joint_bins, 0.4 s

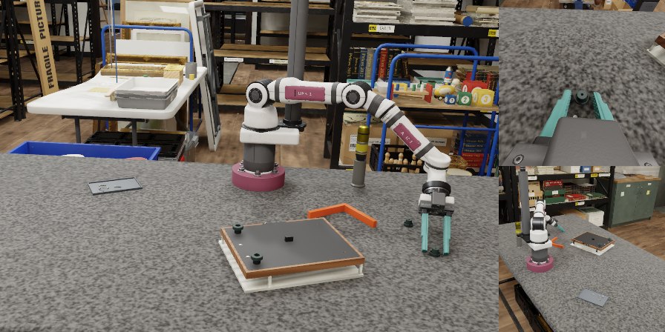R joints -62 78 51 -81 64 97, 431 443 15, 75 -13 -64, -18 -98 0, 38. Camera 1596 27 608, -94 -3 -33, -5 100 4

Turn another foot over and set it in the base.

128 128 128 128 128 128 82
